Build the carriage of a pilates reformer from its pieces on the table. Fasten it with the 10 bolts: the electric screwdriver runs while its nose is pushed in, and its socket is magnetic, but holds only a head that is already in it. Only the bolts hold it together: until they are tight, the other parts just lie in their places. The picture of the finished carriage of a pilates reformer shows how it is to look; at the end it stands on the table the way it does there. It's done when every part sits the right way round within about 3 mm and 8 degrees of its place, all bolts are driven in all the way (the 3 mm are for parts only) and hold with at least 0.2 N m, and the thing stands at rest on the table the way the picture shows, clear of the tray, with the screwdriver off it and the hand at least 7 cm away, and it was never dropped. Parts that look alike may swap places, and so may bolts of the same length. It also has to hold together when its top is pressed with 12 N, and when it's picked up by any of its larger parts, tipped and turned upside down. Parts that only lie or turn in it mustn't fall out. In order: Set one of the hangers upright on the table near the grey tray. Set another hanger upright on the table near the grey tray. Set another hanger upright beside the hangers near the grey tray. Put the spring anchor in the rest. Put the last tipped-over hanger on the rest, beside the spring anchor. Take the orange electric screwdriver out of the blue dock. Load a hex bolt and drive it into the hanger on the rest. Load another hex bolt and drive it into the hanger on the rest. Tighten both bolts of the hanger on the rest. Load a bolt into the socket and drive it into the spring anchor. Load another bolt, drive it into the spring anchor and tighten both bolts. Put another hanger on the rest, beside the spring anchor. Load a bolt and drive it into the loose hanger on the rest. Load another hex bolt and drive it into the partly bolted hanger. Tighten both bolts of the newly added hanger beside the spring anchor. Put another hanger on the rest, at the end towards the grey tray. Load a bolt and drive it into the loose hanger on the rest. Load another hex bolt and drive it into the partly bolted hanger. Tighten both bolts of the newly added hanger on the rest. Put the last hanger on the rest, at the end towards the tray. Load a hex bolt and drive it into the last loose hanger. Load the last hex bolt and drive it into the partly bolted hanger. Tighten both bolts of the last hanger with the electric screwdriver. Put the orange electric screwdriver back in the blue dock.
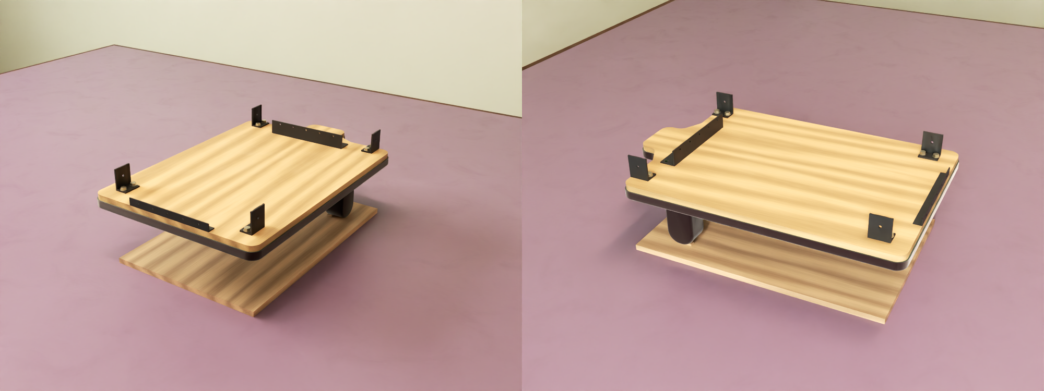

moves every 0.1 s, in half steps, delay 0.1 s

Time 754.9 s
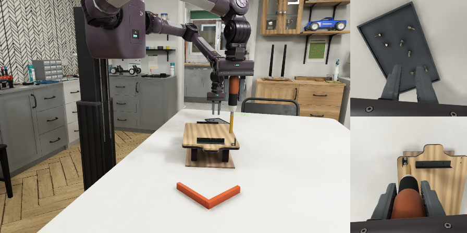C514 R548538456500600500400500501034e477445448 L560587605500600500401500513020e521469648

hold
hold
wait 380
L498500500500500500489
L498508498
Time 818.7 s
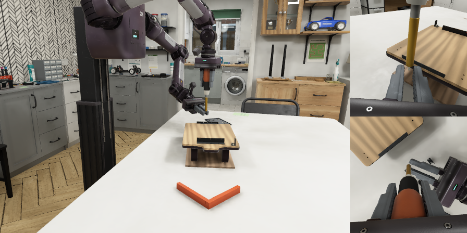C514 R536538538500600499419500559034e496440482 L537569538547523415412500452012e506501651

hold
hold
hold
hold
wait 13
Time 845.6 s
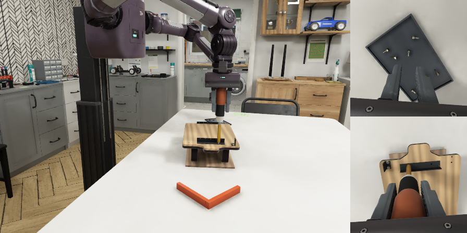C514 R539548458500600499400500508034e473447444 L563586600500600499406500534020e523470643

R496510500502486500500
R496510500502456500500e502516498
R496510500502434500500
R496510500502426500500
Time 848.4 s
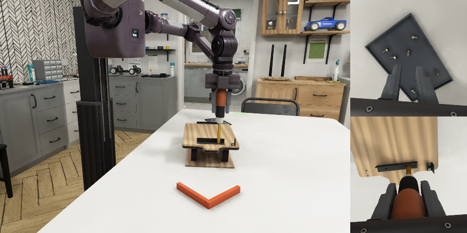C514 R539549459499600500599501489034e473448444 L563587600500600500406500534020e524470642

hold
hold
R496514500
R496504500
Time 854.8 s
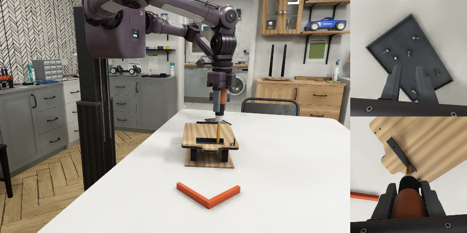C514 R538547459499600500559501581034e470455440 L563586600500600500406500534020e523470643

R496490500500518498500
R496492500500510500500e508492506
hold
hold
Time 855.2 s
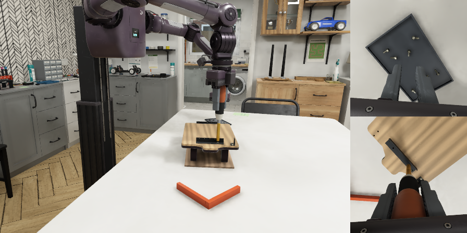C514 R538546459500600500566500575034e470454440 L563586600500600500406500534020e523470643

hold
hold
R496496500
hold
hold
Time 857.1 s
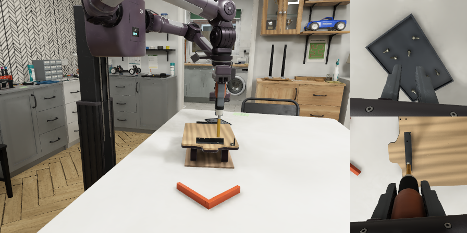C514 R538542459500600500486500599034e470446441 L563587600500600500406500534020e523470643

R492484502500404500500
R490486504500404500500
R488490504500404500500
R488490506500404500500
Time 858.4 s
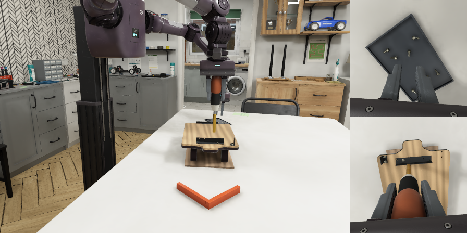C514 R535539460500600500400500508034e467439442 L563587600500600500406500534020e523470643

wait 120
L498498500500500500489
L498504498
L496514498
L496524496500498500500
L496532494500496500500
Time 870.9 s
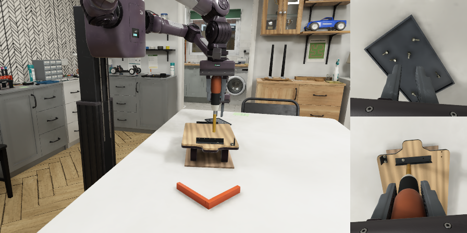C514 R535539460500600500400500508034e467439442 L563589600500600500406500533016e524471642

L496530494
L496524496
L496518500
L498514502
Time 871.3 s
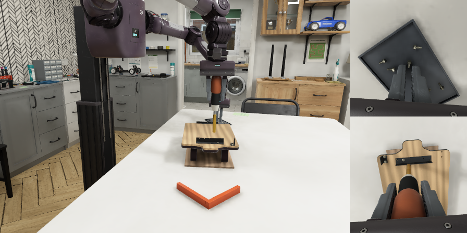C514 R535539460500600500400500508034e467439442 L563596598500600500405500532008e524475638

L498508502
L498504500
hold
hold
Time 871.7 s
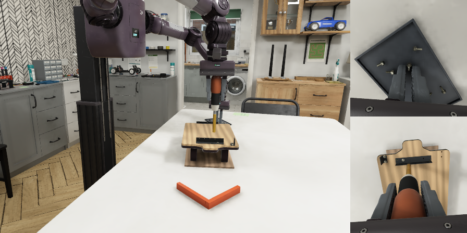C514 R535539460500600500400500508034e467439442 L563597598500600500405500532008e525476638

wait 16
L498498502
hold
L498496502
L498498502
hold
hold
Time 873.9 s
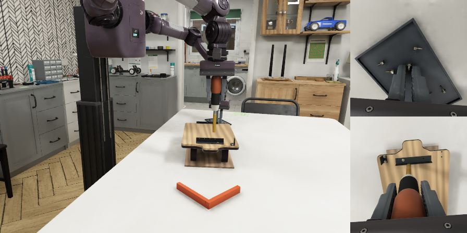C514 R535539460500600500400500508034e467439442 L563597599500600500405500532008e524476638

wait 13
L498498502500500500492
hold
hold
hold
hold
hold
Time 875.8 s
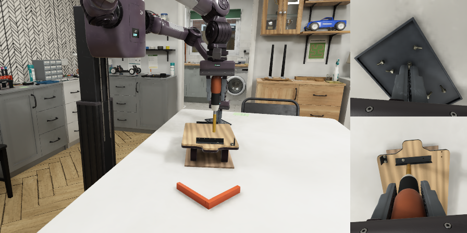C514 R535539460500600500400500508034e467439442 L563597599500600500405500532002e524476638

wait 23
L496496500
L498492500
L498482498496496498500
L496472494492494496500
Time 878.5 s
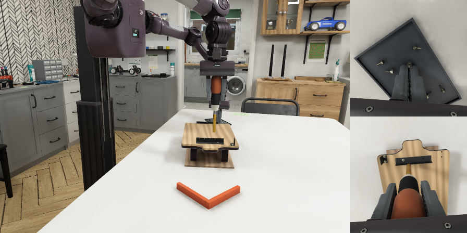C514 R535539460500600500400500508034e467439442 L563596599500600500405500532002e524475639

L494466488488492494500
L494460482482488492500
L490460472478486490500
L485464464476484488500
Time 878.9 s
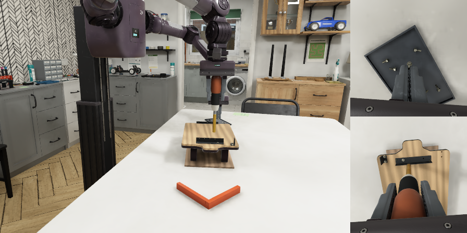C514 R535539460500600500400500508034e467439442 L562589595505599489403508524002e519472649

L483468458474482488500
L481470458472482490500
L479474454472484490500
R498496502500498500500 L475476452472484490500
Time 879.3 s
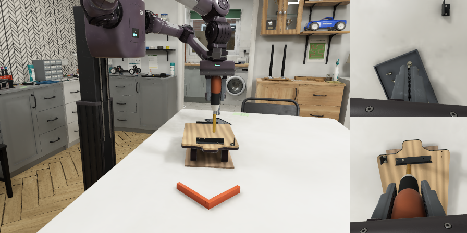C514 R535539460500600500400500508034e468439442 L559582586516594471402519508002e513472658

R498490512500496500500 L475478450470484493500
R498480526500494500500 L475480450470484495500
R499472548500490500500 L477480450470486495500
R499468568500484500500 L479480450470486495500e490510506
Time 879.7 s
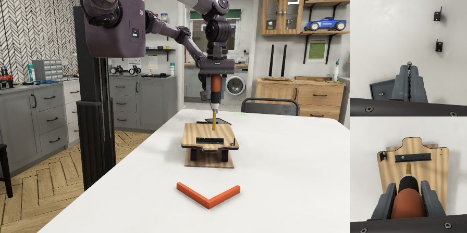C514 R535536464500600500400500505034e469438443 L554577575525585454403524491002e508474663

R499468582500482500500 L479484452470486495500
R502470592500480500500 L477486452468486495500
R502474596500480500500 L477486452468488497500
R500476598500480500500 L477486450468488497500
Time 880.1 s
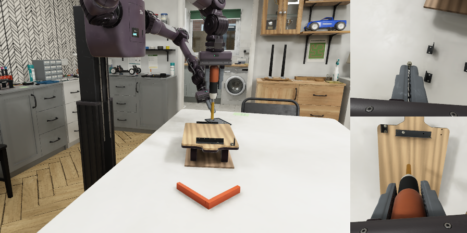C514 R535530483500600500400500490034e475434450 L549574564534571439406523476002e506478663

R498480600500480500500e539484549 L477488450468488497500
R498482602500480500500 L477488450468490499500
R500482602500480500500 L475486450468490499500
R502484600502480500500 L473488452468490499500
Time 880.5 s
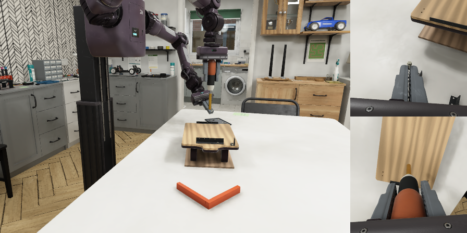C514 R536526505500600499403500475034e483431461 L545572553540554426409517463002e505485661

R502490598502480500500 L473490452468492499500
R500496594500480500500e535496569 L475492452468494499500
R502504586500480500500 L477492456470494501500
R501508572500484498500 L479494462474494500500
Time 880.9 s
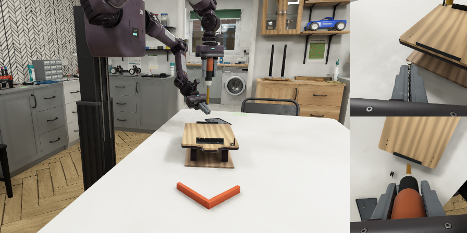C514 R536525524500600499407500462034e489431472 L540570544544538419411508455002e505493656

R499512552502488498500 L484496472480496500500
R499510532502492500500 L488498480486498500500e504522480
R498504514 L492498488
R498500504
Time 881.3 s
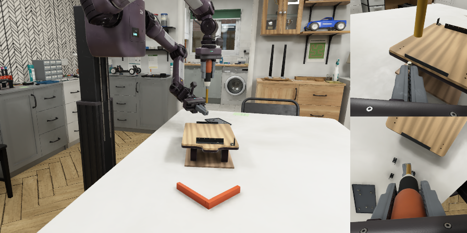C514 R537528537500600500412500453034e494433482 L537569538547524415412500452002e505501651

L498498498
hold
hold
hold
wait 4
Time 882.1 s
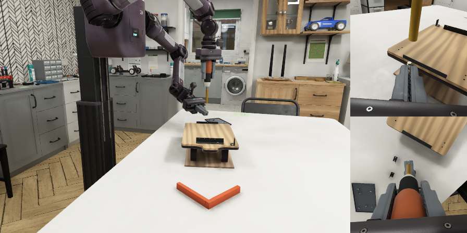C514 R537528537500600500412500453034e494433482 L537569538547524415412500452002e505501651

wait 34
R496500498
R498506498
R498516498
R498524500
R498526500
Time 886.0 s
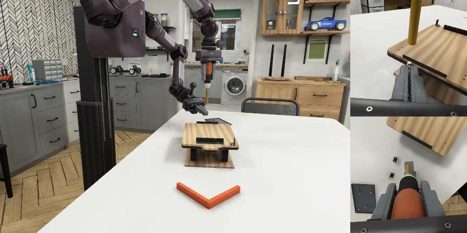C514 R537531537500600500412500453034e495435482 L537569538547524415412500452002e505501651

R498524498e506510506
R496518496
R496510498
R496504498
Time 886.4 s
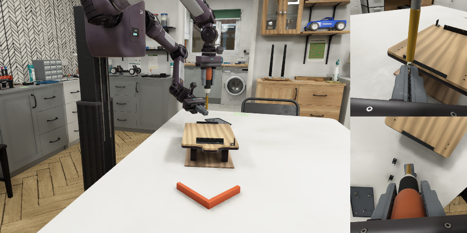C514 R537536537500600500412500453034e495437483 L537569538547524415412500452002e505500651

hold
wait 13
R498500498
R498502498
hold
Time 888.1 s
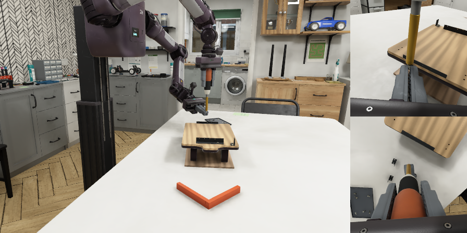C514 R537537537500600500412500453034e496438483 L537569538547524415412500452002e505500651

R496500498500508498500
R496500498500548498500 L496496498498500498500
R496500498498592500500
R498500498500612500500e506530494
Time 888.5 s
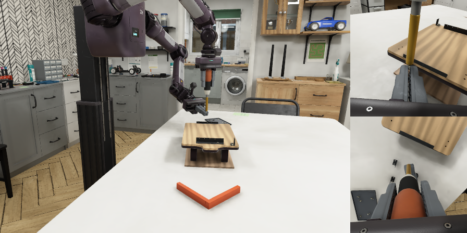C514 R537537537500600500403500477034e496441482 L537570538547524415412500452002e504501650

R498500500500616498500e502512498 L498496500
R498498500500616498500e502508502
R496498500500604500500e502500506
R498498500500546498500
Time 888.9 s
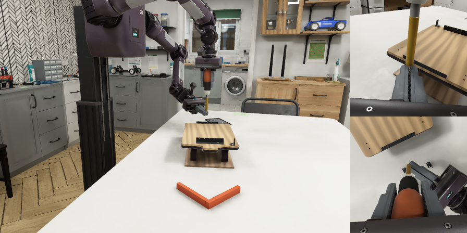C514 R537538538500600499420500559034e497443481 L537569538547524415412500452001e504501651

R498496498500486498500
R498498498500474498500
hold
hold
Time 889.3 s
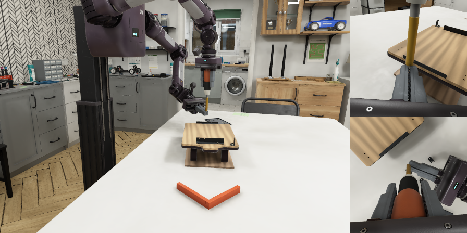C514 R537538538500600499420500560034e496442482 L537569538547524415412500452001e504501650

hold
hold
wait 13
L498498500500500500514
L498498500500500500511
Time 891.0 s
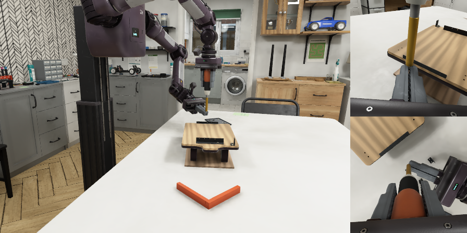C514 R537538538500600499420500560034e496442482 L537569538547524415412500452001e504501650

R498496498
hold
hold
hold
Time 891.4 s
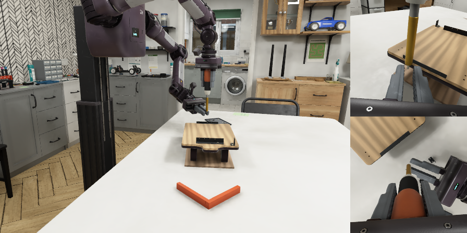C514 R537538537500600499420501560034e496441481 L537569538547523415412500452012e504501651

hold
hold
hold
hold
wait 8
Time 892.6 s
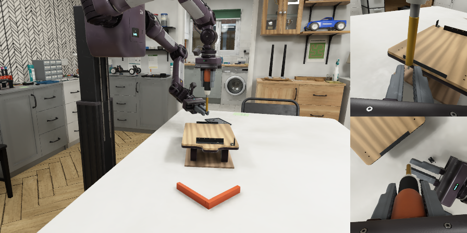C514 R537538538500600499420501560034e496441481 L537569538547523415412500452012e504501651

hold
hold
hold
hold
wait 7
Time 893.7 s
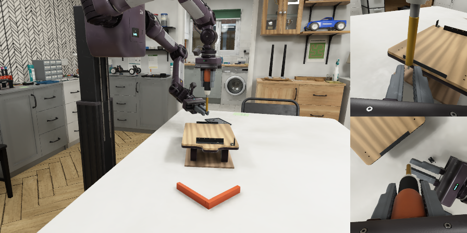C514 R537538538500600499420501560034e496441481 L537569538547523415412500452012e504501651

hold
hold
hold
hold
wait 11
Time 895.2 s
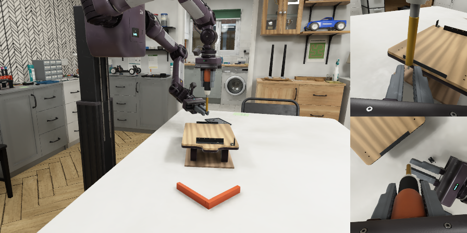C514 R537538538500600499420501560034e496441481 L537569538547523415412500452012e504501651

hold
hold
hold
hold
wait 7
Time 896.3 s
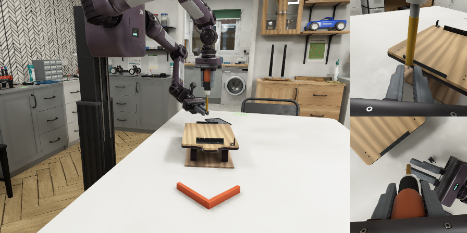C514 R537538538500600499420501560034e496441481 L537569538547523415412500452012e504501651

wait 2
L496498500
L494498502
L490498508
R496496496 L488496514
R496490486500496500500 L482492524
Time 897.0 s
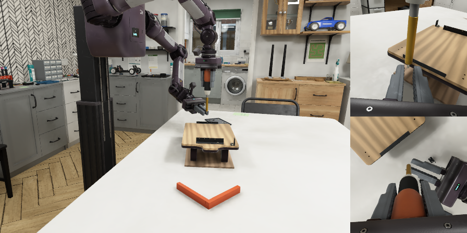C514 R537538537500600499420501560034e496441481 L536569539547523415412500452012e504500651

R493484470500492500500 L477492536502500500538
R491478450500490500500e483480466 L477490538504500500500
R489476430500486500500 L483490534508502500500
R487478416500484500500 L492492522516502502500
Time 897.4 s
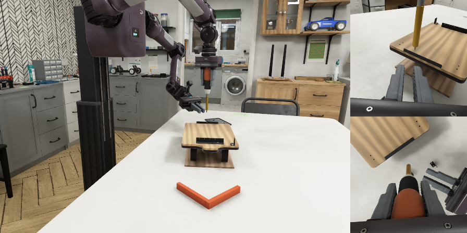C514 R537535531500600499417501555034e494439476 L532568546547525415413500452012e501497657

R486486406500482500500e463482439 L500496510524502504500
R488492400500480500500 L506500502528504506500
R490494400500480500500 L512502498530506505500
R488496402500482500500e459490449 L514502496532506505500
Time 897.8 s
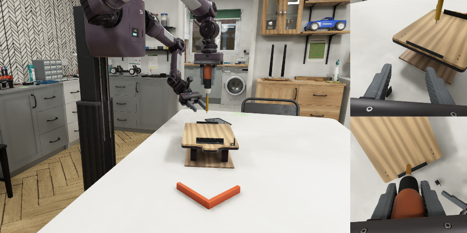C514 R534532512500600499410500543034e486435462 L533567549544539420411506454050e502490661

R484498402500482500500 L514502496532506505500
R484500400500480500500 L514500494532508505500
R484504400498480500500 L512502494532508507500
R484508402498482500500 L512504494532508507500
